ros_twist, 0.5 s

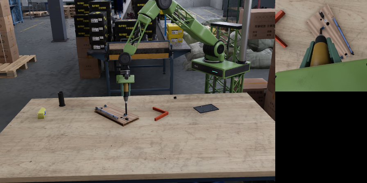R 958 67 143, 19 26 -95, 97 -19 14, 34. Base. Camera 1822 1549 845, -51 -78 -37, -83 55 -3

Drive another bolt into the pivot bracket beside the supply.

twist: {linear: {x: -0.009, y: -0.015, z: 0.007}, angular: {x: 0.07, y: -0.05, z: 0.00}}
gripper: {position: 0.024}
cmd_vel: {linear: {x: 0.000, y: 0.000}, angular: {z: 0.000}}
